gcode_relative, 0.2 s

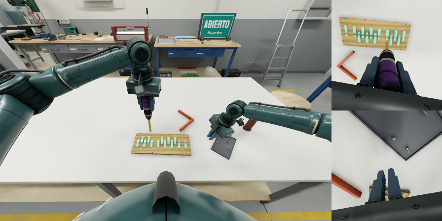R 471 -236 58, 3 25 -97, -95 -30 -11, 7. L 466 76 267, 2 0 -100, 17 99 1, 32. Base. Head 0 42. Camera 113 0 566, 74 0 -67, 0 -100 0

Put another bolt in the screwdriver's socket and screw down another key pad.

T1 G91 G1 X-0.7 Y-27.5 Z-0.5 A-4.7 B-2.2 C17.3 S8.6
T2 G91 G1 X0.0 Y0.0 Z0.0 A0.0 B0.0 C0.0 S0.0
